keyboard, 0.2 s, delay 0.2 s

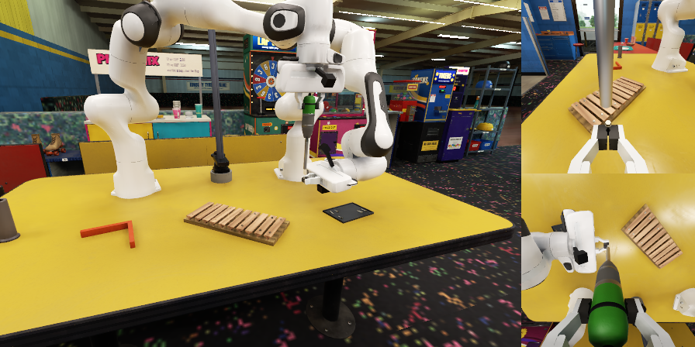R 141 35 773, 0 100 2, -95 0 -30, 36. L 150 268 779, -95 11 -29, -30 0 95, 2. Camera 401, 0 30 95, 100 -1 0

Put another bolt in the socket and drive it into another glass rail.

R> f10 w1 x36
